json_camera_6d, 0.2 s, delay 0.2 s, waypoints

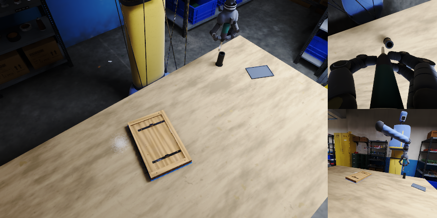R 328 -395 1226, 1 59 81, 95 -25 17, 21, tips 0 -22 157, 15 21 159, -15 21 159. Base. Camera 954, 1 -60 -80
{"arm": {"position": [0.328, -0.395, 1.226], "rotation": [-0.300, -0.767, 0.567, 0.954, -0.251, 0.166], "gripper": 0.021, "thumb": [0.000, -0.022, 0.157], "index": [0.015, 0.021, 0.159], "middle": [-0.015, 0.021, 0.159]}, "base": [0.000, 0.000, 0.000]}

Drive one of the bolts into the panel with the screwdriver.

{"arm": {"position": [0.328, -0.395, 1.225], "rotation": [-0.290, -0.766, 0.574, 0.957, -0.243, 0.160], "gripper": 0.007, "thumb": [0.000, -0.007, 0.150], "index": [0.015, 0.010, 0.155], "middle": [-0.015, 0.008, 0.152]}, "base": [-0.001, -0.072, 0.002]}
